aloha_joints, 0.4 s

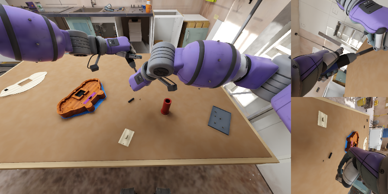R joints 112 30 -86 113 58 -64 -37, 533 11 927, 71 -16 -69, -20 89 -41, 0, tips 18 39 106, 19 52 108, 7 43 71, -10 41 63. L joints 144 41 -132 92 42 14 31, 650 72 1008, 60 -30 -75, -13 88 -45, 0, tips 65 -96 78, 21 -39 82, 5 -35 74, -11 -28 56. Torso joints 380. Base. Head 0 50. Camera 179 0 1255, 64 0 -77, 0 -100 0
[2.513, 0.708, -2.299, 1.605, 0.733, 0.250, 0.536, 0.00, 0.065, -0.096, 0.078, 0.021, -0.039, 0.082, 0.005, -0.035, 0.074, -0.011, -0.028, 0.056, 1.953, 0.532, -1.500, 1.966, 1.017, -1.120, -0.644, 0.00, 0.018, 0.039, 0.106, 0.019, 0.052, 0.108, 0.007, 0.043, 0.071, -0.010, 0.041, 0.063, 0.380, 0.000, 0.000, 0.000, 0.000, 0.871]

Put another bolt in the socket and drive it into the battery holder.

[2.595, 0.672, -2.392, 1.538, 0.713, 0.328, 0.627, 0.00, 0.064, -0.096, 0.080, 0.021, -0.039, 0.076, 0.005, -0.036, 0.069, -0.011, -0.031, 0.052, 1.950, 0.532, -1.501, 1.966, 1.014, -1.119, -0.643, 0.00, 0.017, 0.041, 0.106, 0.019, 0.050, 0.107, 0.006, 0.043, 0.071, -0.010, 0.041, 0.063, 0.380, 0.000, 0.000, 0.000, 0.000, 0.871]
